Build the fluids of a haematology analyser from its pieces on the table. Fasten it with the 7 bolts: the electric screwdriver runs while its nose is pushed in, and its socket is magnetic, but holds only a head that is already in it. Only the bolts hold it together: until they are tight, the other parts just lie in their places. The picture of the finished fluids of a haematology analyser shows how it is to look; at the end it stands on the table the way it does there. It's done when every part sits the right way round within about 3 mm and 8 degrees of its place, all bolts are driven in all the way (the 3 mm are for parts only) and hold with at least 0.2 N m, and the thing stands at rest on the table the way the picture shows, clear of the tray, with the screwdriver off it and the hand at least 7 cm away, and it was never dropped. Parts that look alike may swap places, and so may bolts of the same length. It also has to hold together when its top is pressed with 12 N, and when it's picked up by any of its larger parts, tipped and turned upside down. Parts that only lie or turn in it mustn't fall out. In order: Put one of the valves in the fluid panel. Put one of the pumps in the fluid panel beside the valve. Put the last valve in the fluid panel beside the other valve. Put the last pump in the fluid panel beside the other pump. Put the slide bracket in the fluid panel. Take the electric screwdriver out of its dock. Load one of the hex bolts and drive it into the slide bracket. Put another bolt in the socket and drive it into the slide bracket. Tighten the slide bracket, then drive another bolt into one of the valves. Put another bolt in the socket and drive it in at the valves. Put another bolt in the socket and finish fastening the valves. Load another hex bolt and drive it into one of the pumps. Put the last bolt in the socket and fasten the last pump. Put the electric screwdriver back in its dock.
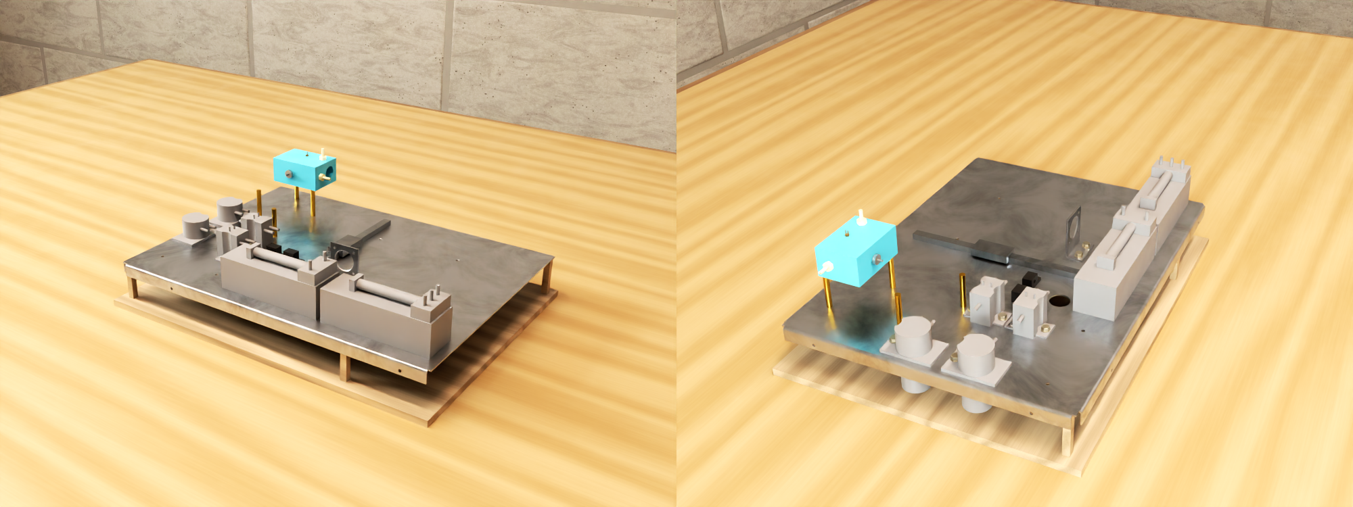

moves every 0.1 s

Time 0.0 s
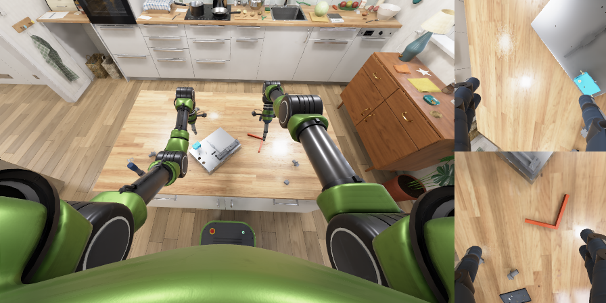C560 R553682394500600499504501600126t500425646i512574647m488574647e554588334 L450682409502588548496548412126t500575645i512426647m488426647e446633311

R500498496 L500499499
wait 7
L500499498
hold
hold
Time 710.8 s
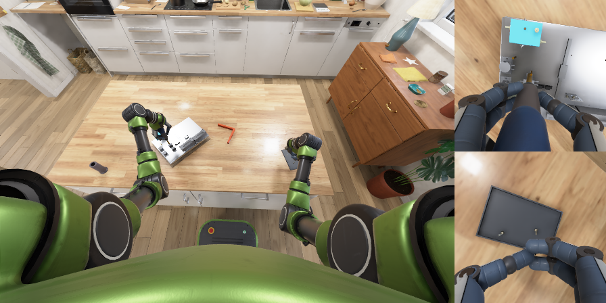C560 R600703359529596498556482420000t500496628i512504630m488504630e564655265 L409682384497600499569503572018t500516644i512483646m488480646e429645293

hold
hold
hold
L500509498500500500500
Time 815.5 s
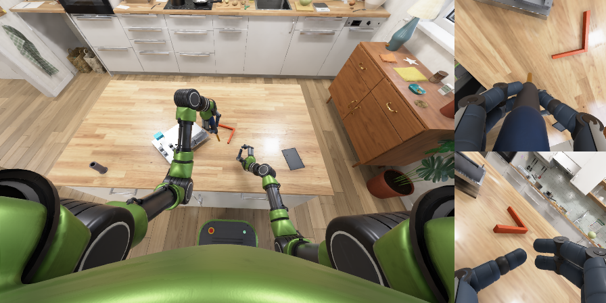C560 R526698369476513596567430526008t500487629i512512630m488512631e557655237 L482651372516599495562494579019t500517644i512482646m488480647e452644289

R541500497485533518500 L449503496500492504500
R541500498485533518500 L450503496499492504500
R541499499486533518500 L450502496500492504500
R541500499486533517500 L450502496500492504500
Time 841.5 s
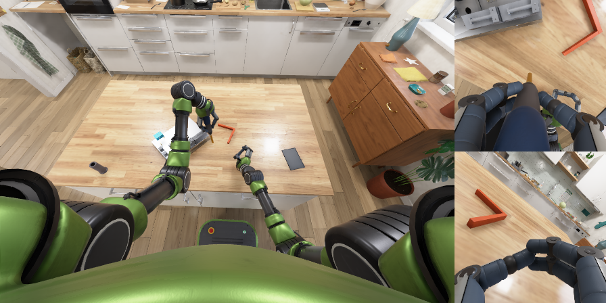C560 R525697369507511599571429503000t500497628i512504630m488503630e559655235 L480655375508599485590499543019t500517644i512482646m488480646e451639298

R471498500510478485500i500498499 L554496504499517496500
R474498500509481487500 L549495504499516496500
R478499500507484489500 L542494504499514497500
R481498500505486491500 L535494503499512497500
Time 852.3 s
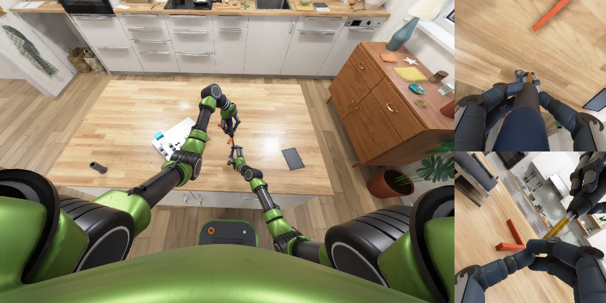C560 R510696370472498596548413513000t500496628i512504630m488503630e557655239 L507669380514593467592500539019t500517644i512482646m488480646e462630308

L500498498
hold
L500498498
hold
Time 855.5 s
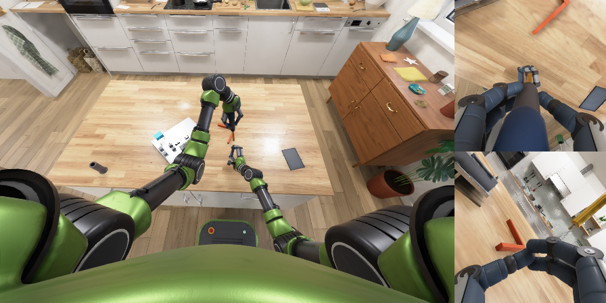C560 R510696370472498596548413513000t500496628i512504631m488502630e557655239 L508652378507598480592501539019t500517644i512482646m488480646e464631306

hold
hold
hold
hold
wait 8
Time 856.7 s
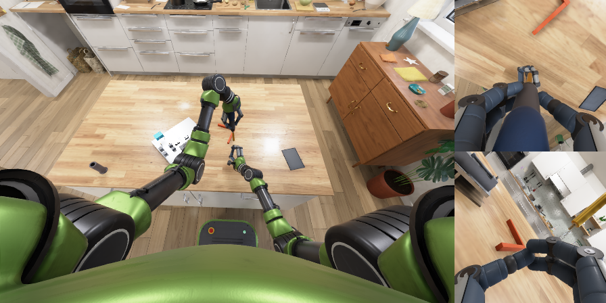C560 R510696370472498596548413513000t500496628i512504631m488502630e557655239 L508652378507598480592501539019t500517644i512482646m488480646e464631306

hold
hold
hold
hold
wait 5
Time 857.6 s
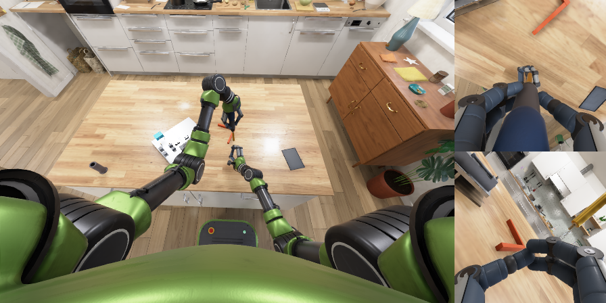C560 R510696370472498596548413513000t500496628i512504631m488502630e557655239 L508652378507598480592501539019t500517644i512482646m488480646e464631306

hold
hold
R502498500 L495498499
R506496501500501500500t500497500i500502499m500504500 L487499499500499501500
R510494502500502500500t500492501i500506500m500508501 L475501498501497501500
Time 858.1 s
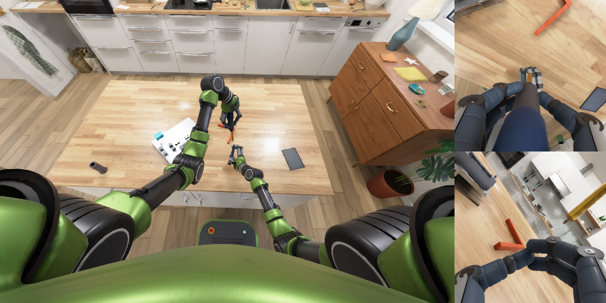C560 R511696370472498596548413512000t500495628i512505630m488504630e557655239 L506653378507598480592502540019t500517644i512482646m488480646e464632305

R512493502500503500500t500491501i500507500m500509501 L465502498502496501500
R515491503500504500500 L456502498502496501500
R519488504501505500500 L448502498502496502500
R523486505501505500500i500502500 L442501498502495503500
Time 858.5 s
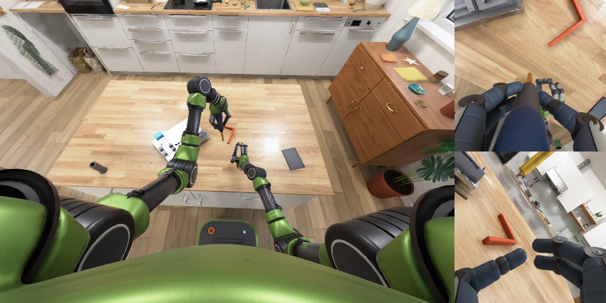C560 R517693372477498597549413510007t500487629i512511630m488511631e557655238 L490654378506598483590502544019t500517644i512482646m488480646e458635303

R527484506500506500500 L438501499503494503500
R529483506500506500500 L437500499503494503500
R528483506500507500500 L437500499503494502500
R525485505500506500500 L437500498502495502500
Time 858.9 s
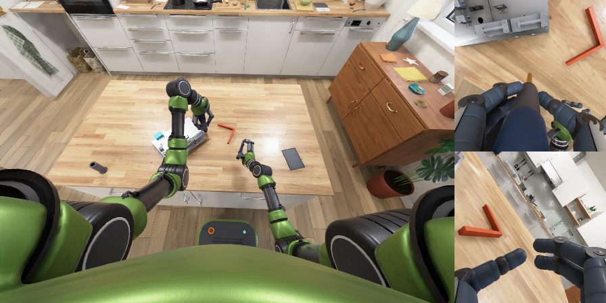C560 R527687374484498599549413507007t500487630i512512630m488512631e557655237 L469654378505599487586502551019t500517644i512482646m488480646e449638300

R523486505500506500500 L437501498502494503500
R520488504500505500500 L437502497502494503500
R517490503500504500500 L437502497503494503500
R515491503501504500500 L437502497503495503500
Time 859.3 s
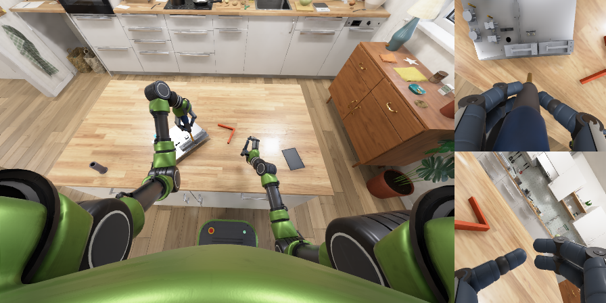C560 R534683376489498599550413504008t500487630i512512630m488512631e557655236 L447656378503599490582503557019t500516644i512482646m488480646e441640297

R515492503501504500500 L437501497503495503500
R513493502 L437501497503494503500
R508495501 L437502497503494503500
L437503497503494503500
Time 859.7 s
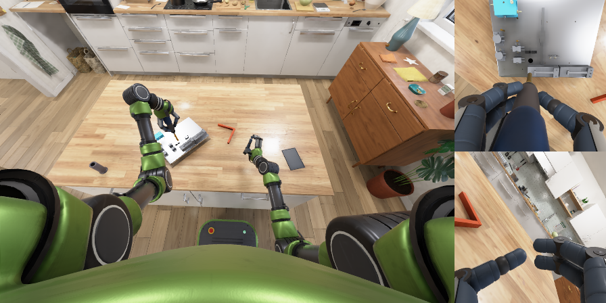C560 R538682377492498600550413502008t500487630i512512630m488512631e557655236 L427657377501600493579503562018t500516644i512482646m488480647e433640295

L437505498502494503500
L439507498502494502500
L444508498503495502500
L452510497503495502500
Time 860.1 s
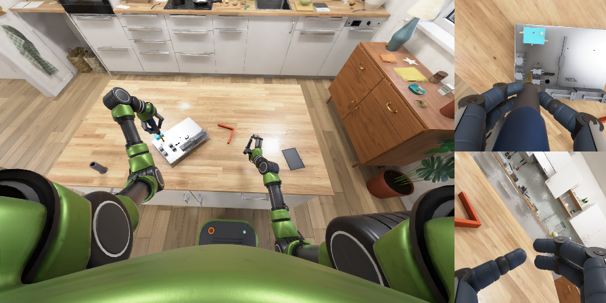C560 R538681377492498600550413502008t500487630i512512630m488512631e557655236 L406660377499600496574503567018t500516644i512482646m488480647e425639295

L461512497503496503500
L472515497502497502500
L482516499501497502500
L491517499
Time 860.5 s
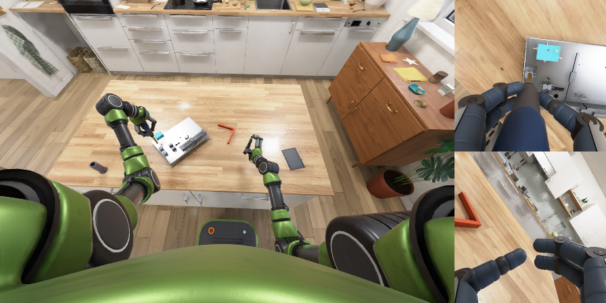C560 R538681377492498600550413502008t500487630i512512630m488512631e557655236 L394666377497600498571503571018t500516644i512482646m488480647e422639293

L496516499
L499514498
hold
L501502499
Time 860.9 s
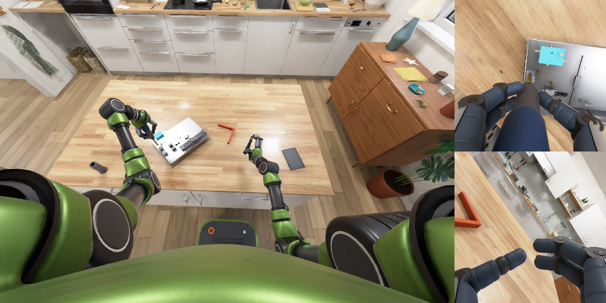C560 R538681377492498600550413502008t500487630i512512630m488512631e557655236 L393671377497600498570503571018t500516644i512482646m488480647e422639292

hold
hold
hold
hold
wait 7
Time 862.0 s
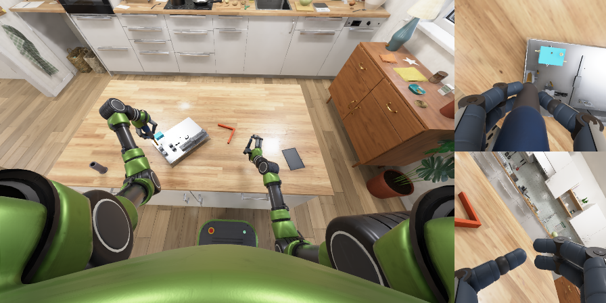C560 R538681377492498600550413502008t500487630i512512630m488512631e557655236 L393671377497600498570503571018t500516644i512482646m488480647e422639292

hold
hold
hold
hold
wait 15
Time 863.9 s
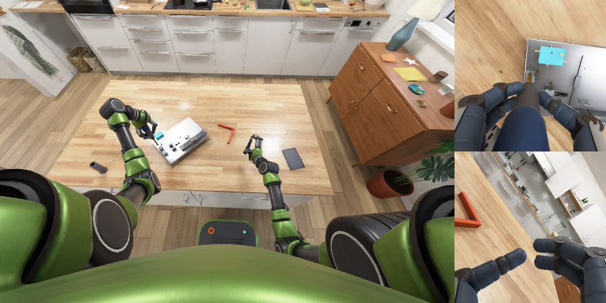C560 R538681377492498600550413502008t500487630i512512630m488512631e557655236 L393671377497600498570503571018t500516644i512482646m488480647e422639292

hold
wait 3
L501498499
L501500499
L501502500
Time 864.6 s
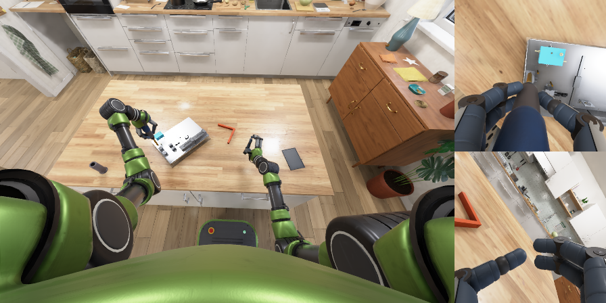C560 R538681377492498600550413502008t500487630i512512630m488512631e557655236 L393671377497600498570503571018t500516644i512482646m488480647e422639292

L501505499
L501506499
L502507499
L502506499
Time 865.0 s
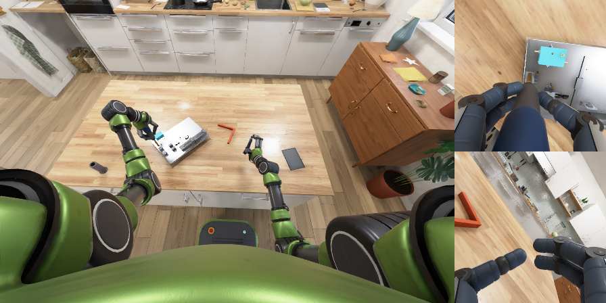C560 R538681377492498600550413502008t500487630i512512630m488512631e557655236 L393674377497600498570503571018t500516644i512482646m488480647e422640291

L502505499
L501503499
L501502499
L501501499501500500500
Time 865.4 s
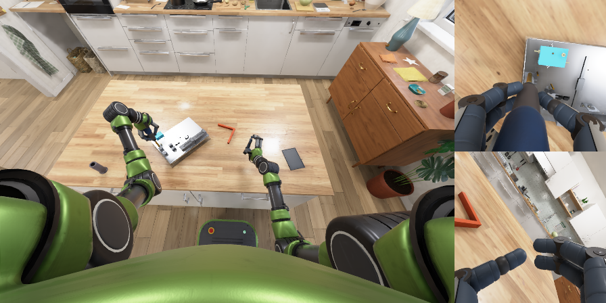C560 R538681377492498600550413502008t500487630i512512630m488512631e557655236 L394676377497600498570503571018t500516644i512482646m488480647e423640291

L501501498
hold
L501501498
L501502499
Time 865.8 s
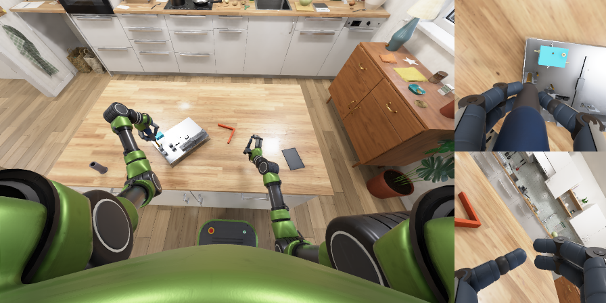C560 R538681377492498600550413502008t500487630i512512630m488512631e557655236 L394676377497600499570503571018t500516644i512482646m488480646e423640291

hold
L500502499
L500502499
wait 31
L501501499
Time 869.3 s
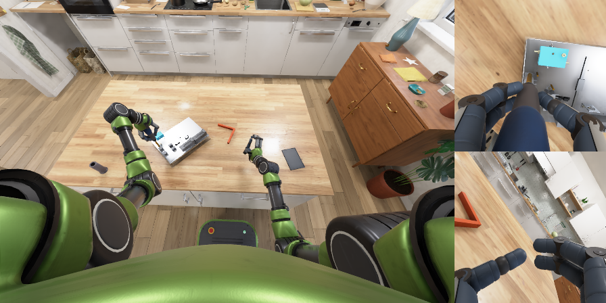C560 R538681377492498600550413502008t500487630i512512630m488512631e557655237 L393676377497600499570503571018t500516644i512482646m488480646e422640291

L501498498
L501495498
L501495498t500471484
hold
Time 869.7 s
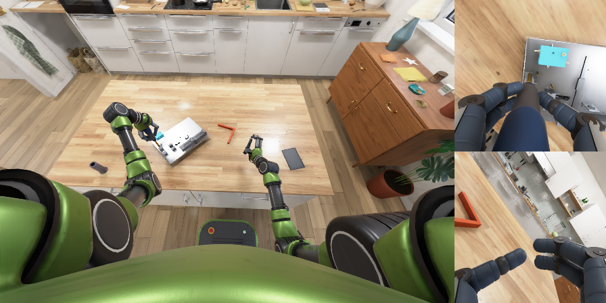C560 R538681377492498600550413502008t500487630i512512630m488512631e557655236 L394676377497600499570503571018t500516644i512482646m488480646e423640291

L501497498
L501498498
L501499499
hold
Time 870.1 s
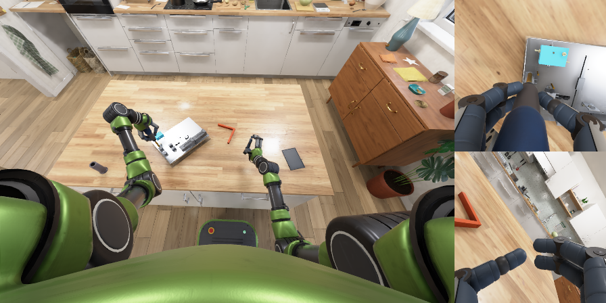C560 R538681377492498600550413502008t500487630i512512630m488512631e557655236 L394676377497600499570503571018t500516644i512482646m488480646e423641290

L501500499
L501501499
hold
L501501499
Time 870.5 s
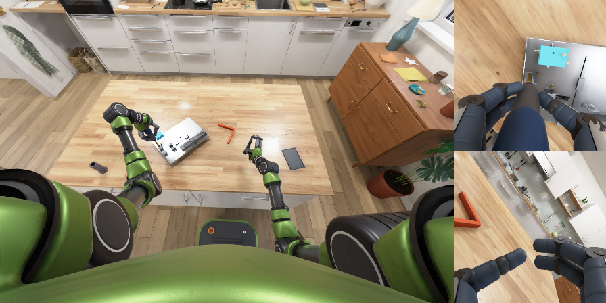C560 R538681377492498600550413502008t500487630i512512630m488512631e557655236 L394676377497600499570503571018t500516644i512482646m488479646e423641290

L501502499
hold
L500502499
hold
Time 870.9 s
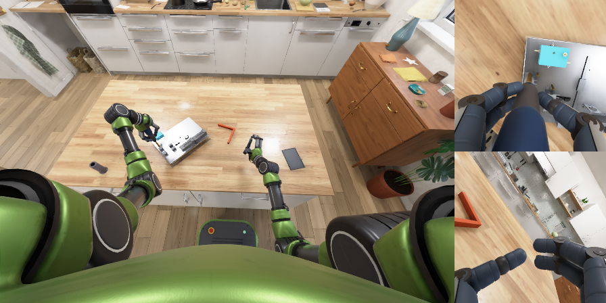C560 R538681377492498600550413502008t500487630i512512630m488512631e557655236 L394677377497600499570503571018t500516644i512482646m488479646e423641290

hold
hold
hold
hold
hold
hold
hold
hold
hold
hold
hold
hold
hold
hold
hold
hold
hold
hold
hold
hold
hold
hold
hold
hold
hold
hold
hold
hold
hold
hold
hold
hold
hold
L501499499
hold
Lt500472485
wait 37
L501501499
L501502499
L501504499
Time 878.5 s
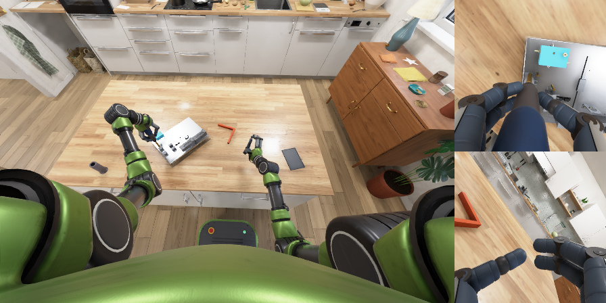C560 R538681377492498600550413502008t500487630i512512630m488512631e557655236 L394678377497600499570503571018t500516644i512482646m488479646e423641290

L501505499
hold
L500504499
L500504499
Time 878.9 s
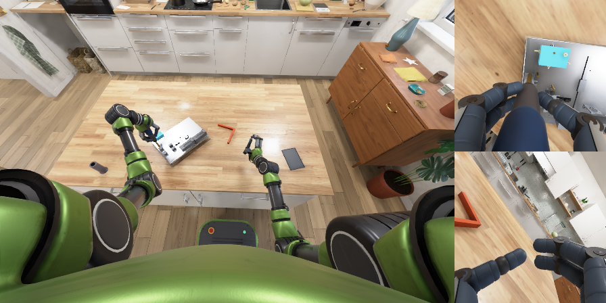C560 R538681377492498600550413502008t500487630i512512630m488512631e557655237 L393678377497600499570503571018t500516644i512482646m488479646e423641290

hold
L500504498
hold
L500505498
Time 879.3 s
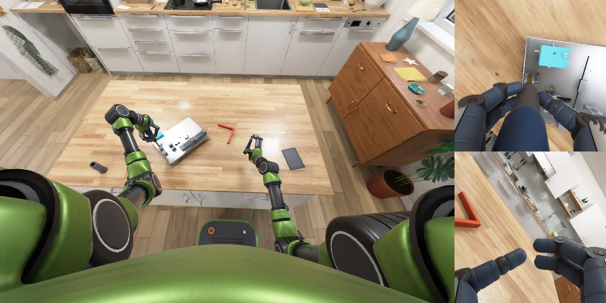C560 R538681377492498600550413502008t500487630i512512630m488512631e557655237 L393678377497600499570503571018t500516644i512482646m488480646e423641290

L500505499
hold
L500505499
hold
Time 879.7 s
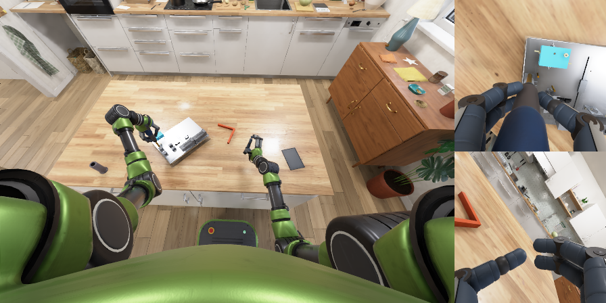C560 R538681377492498600550413502008t500487630i512512630m488512631e557655237 L393679377497600499570503571018t500516644i512482646m488479646e422641291

L501505499
L501506499
hold
L500506498
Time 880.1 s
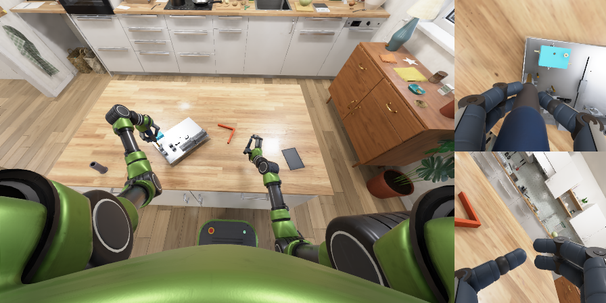C560 R538681377492498600550413502008t500487630i512512630m488512631e557655237 L393679377497600499570503571018t500516644i512482646m488479646e422641291

hold
L500507498
hold
hold
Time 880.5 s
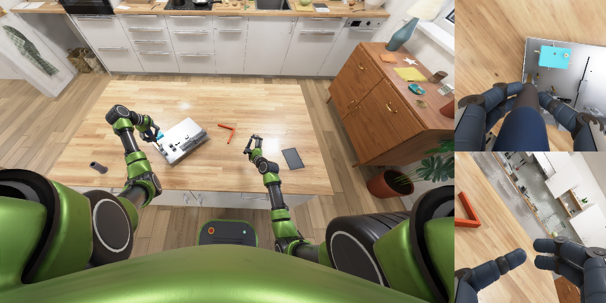C560 R538681377492498600550413502008t500487630i512512630m488512631e557655237 L393679377497600499570503571018t500516644i512482646m488479646e422641291

L500508498
hold
hold
L501508498
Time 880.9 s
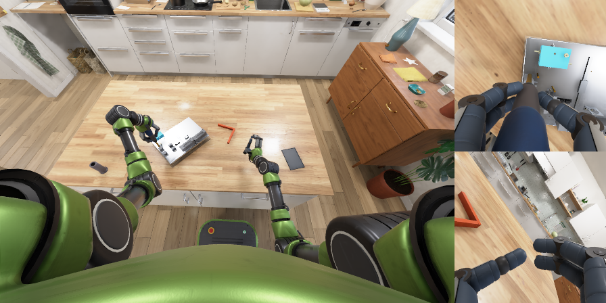C560 R538681377492498600550413502008t500487630i512512630m488512631e557655237 L393679378497600499570503571018t500516644i512482646m488479646e422641291

L501509499
hold
L500509498
hold
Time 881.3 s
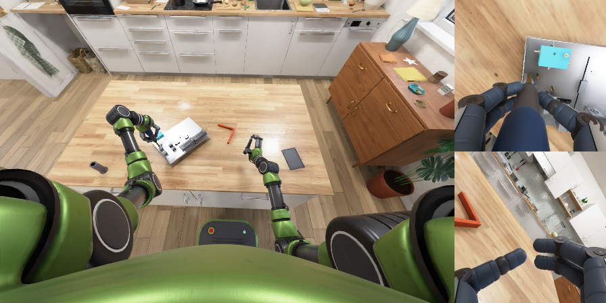C560 R538684380492498600550413502008t500487630i512512630m488512631e556658240 L393682381497600499570503571018t500516644i512482646m488480646e422643294

Lt500472485m500526490
hold
hold
hold
